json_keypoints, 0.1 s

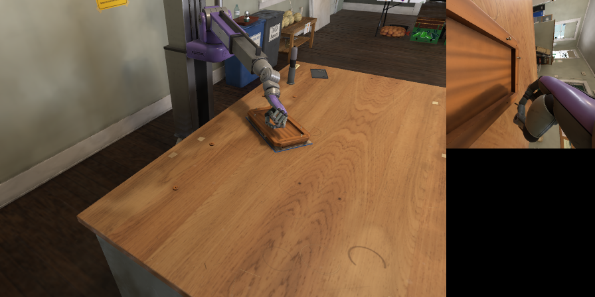R 700 -530 68, -12 -68 -72, 99 -16 -1, 0, tips 18 43 102, 20 53 102, 7 33 70, -8 29 64, -17 31 57. Base. Camera 1133 -1475 698, -47 67 -58, 82 57 -2
{"arm": {"points": [713.8, -447.6, 154.0, 690.0, -528.0, 67.7, 709.7, -531.3, 67.5], "thumb": [18.1, 42.6, 102.4], "index": [20.1, 53.3, 102.4], "middle": [6.7, 32.9, 70.3], "ring": [-8.1, 28.7, 64.1], "little": [-16.8, 30.8, 56.8]}, "base": [0.0, 0.0, 0.000]}

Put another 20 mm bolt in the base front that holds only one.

{"arm": {"points": [715.2, -451.7, 144.9, 690.7, -531.9, 58.5, 710.4, -535.3, 58.4], "thumb": [18.0, 46.1, 99.8], "index": [20.6, 49.9, 100.3], "middle": [6.6, 32.9, 71.0], "ring": [-7.9, 29.1, 63.6], "little": [-15.9, 30.8, 57.2]}}
